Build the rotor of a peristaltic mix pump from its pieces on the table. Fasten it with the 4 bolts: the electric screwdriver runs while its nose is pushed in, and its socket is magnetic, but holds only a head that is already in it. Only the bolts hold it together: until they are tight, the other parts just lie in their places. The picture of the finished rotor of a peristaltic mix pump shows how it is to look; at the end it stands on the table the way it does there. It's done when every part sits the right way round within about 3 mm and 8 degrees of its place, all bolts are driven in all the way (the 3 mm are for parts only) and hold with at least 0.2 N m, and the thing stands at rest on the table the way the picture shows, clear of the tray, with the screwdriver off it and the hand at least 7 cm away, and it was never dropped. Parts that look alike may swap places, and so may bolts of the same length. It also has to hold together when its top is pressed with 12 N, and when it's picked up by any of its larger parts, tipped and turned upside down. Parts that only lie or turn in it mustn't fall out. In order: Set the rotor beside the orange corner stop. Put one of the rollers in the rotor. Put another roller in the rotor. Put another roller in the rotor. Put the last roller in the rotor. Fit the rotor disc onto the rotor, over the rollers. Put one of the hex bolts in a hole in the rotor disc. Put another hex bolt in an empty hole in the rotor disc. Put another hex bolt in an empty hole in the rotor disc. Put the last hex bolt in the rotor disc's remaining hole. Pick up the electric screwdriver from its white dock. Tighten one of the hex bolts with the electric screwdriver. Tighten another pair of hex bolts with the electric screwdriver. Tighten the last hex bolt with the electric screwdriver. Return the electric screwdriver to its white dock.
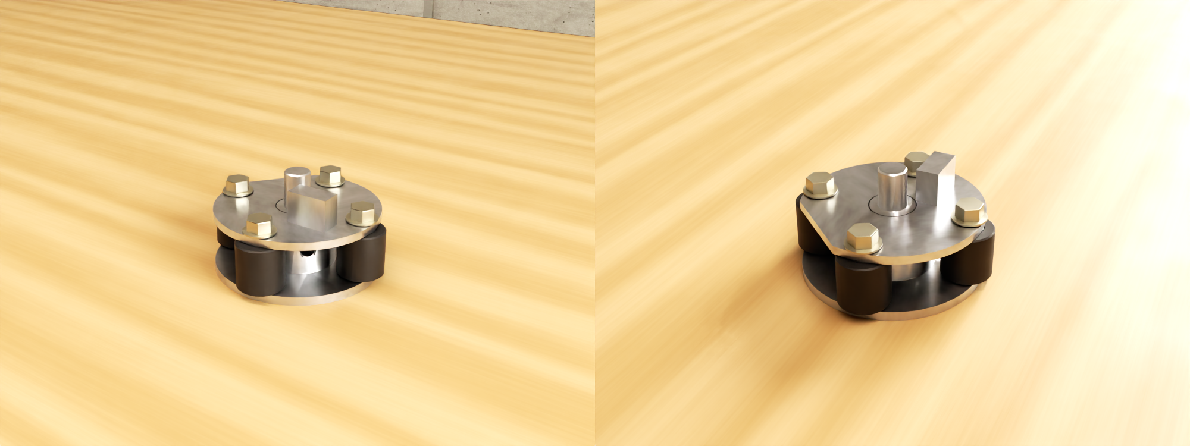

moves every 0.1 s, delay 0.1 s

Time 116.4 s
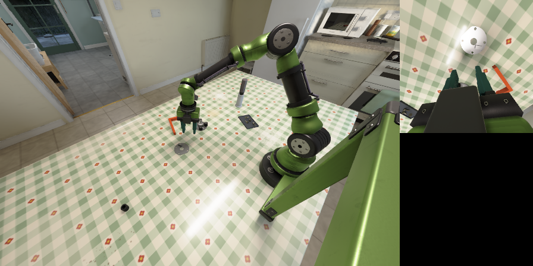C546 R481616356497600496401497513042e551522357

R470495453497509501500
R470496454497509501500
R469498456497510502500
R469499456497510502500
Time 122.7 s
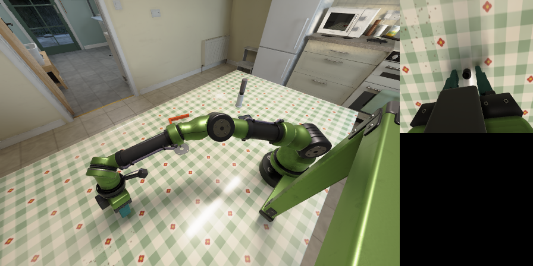C546 R431631278486598484424500565042e511561313

R500504501
hold
R500500500
R500500500500500500460
R500500500500500499460
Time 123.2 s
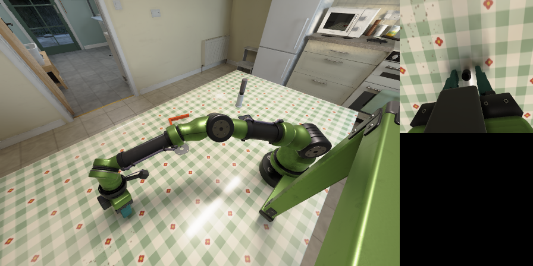C546 R431632278486598484424500565042e511561313

R500500500500500499460
hold
hold
R500500500500500501467
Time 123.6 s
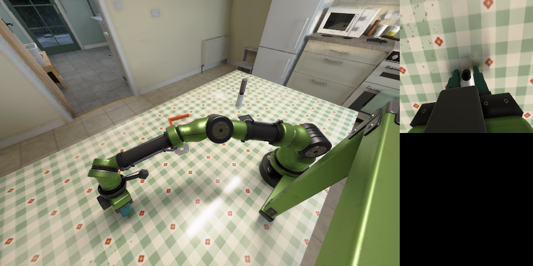C546 R431632278487598484424501565020e511562313

hold
R500500500500500500500
hold
hold
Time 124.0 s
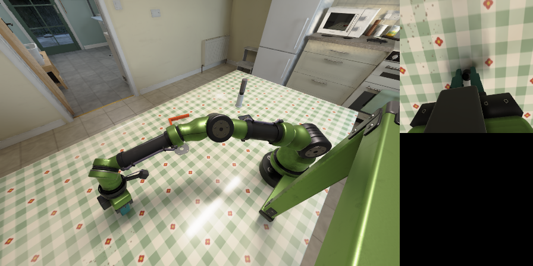C546 R431632278486598484424500565020e511561313

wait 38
R500498500
R499492501
R500486502
R502483504500501500500
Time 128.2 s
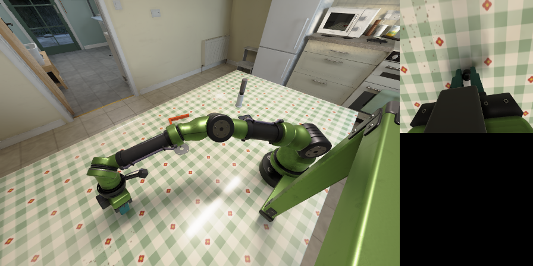C546 R431629278486598484424500565020e511560313

R505485509500502500500
R510488520500504501500
R517490531500507502500e515465536
R522490538500508503500
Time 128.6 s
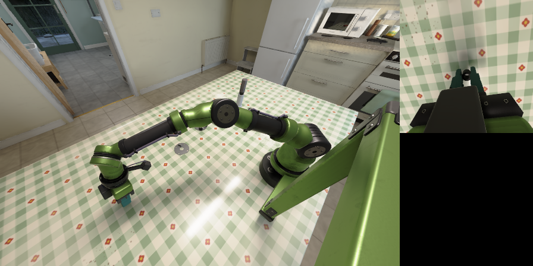C546 R435623287483597485429498570020e515549323

R525490541500509503500
R526491543499509503500
R525491544499509503500
R525492544499509502500
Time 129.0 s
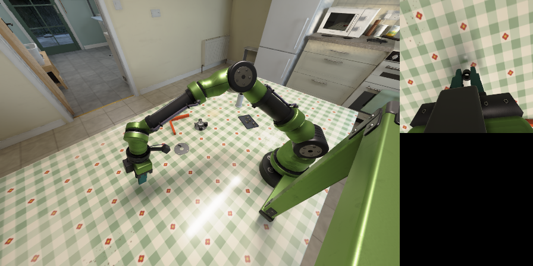C546 R445619306476596487439495579020e527533337

R525493544499509502500
R527494544499509503500
R528496545499509503500
R527497546499509503500
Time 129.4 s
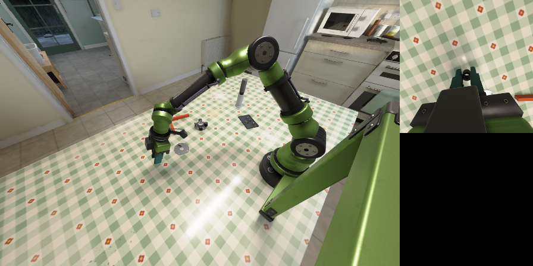C546 R457616326470595489451494587020e540524346

R526497546499509503500
R525497544499509504500
R524497543498509504500
R523498543498509504500
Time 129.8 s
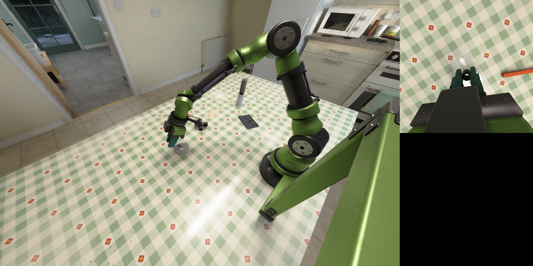C546 R467615345463592491464494593020e553519353

R523499543498509504500
R525501544498509504500
R527502544498509504500e530502520
R527504545497509504500
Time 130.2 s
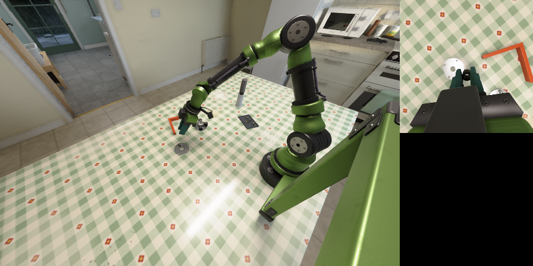C546 R478615365456590494477495597020e566518360

R525505545497508504500
R523504542498508503500
R520503538498507503500
R516503530498506503500
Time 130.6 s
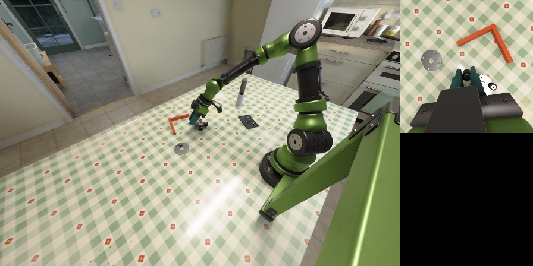C546 R487617383450587496489499599020e577522369

R512505521498504502500
R507511512499502501500
R502515506
R500513502
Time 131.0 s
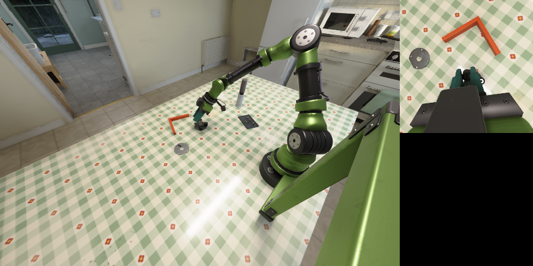C546 R491621390448586496493500600020e580525373

R500508500
R500504499
hold
hold
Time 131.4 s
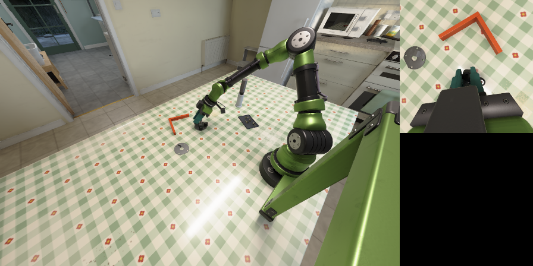C546 R491623389449586496493500600020e579526374

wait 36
R500501500
R500503500500501501500
R500504500
R500504501500500500500
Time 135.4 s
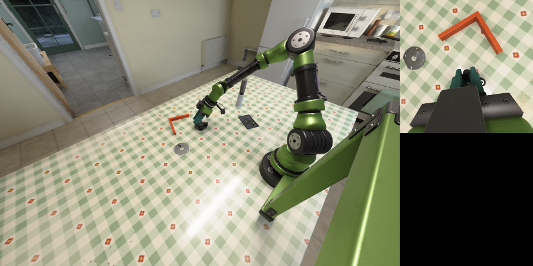C546 R491624390448585497494500600020e579527374

R499503500
R499502500
R498501500
hold
